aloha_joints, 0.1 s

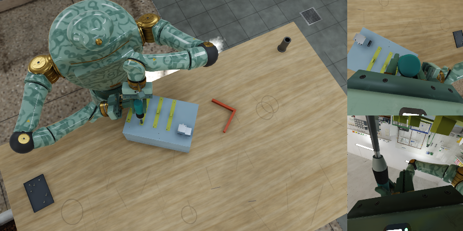R joints 114 35 -122 140 103 55 -82, 392 55 244, 26 94 22, -86 33 -40, 2. L joints 123 29 -69 124 129 -116 112, 454 47 298, 46 -24 -86, -40 -91 4, 33. Torso joints 181. Base. Camera 864 8 1384, -29 13 -95, 43 90 0
[2.152, 0.515, -1.201, 2.172, 2.245, -2.018, 1.958, 0.30, 1.990, 0.607, -2.137, 2.452, 1.795, 0.968, -1.423, 0.02, 0.181, 0.000, 0.000, 0.000]

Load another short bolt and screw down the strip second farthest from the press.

[2.147, 0.516, -1.198, 2.163, 2.258, -2.017, 1.941, 0.01, 2.035, 0.580, -2.158, 2.449, 1.887, 0.941, -1.435, 0.00, 0.181, 0.000, 0.000, 0.000]
